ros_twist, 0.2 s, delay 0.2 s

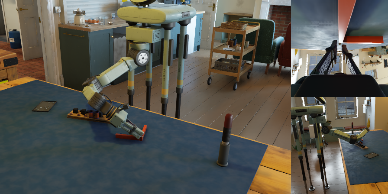R 713 330 43, -32 75 -58, -92 -39 0, 13. Base. Camera 1723 986 707, -79 -49 -37, -53 85 2

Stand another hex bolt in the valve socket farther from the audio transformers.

twist: {linear: {x: 0.000, y: 0.000, z: 0.000}, angular: {x: 0.05, y: 0.03, z: 0.00}}
gripper: {position: 0.013}
cmd_vel: {linear: {x: 0.000, y: 0.000}, angular: {z: 0.00}}
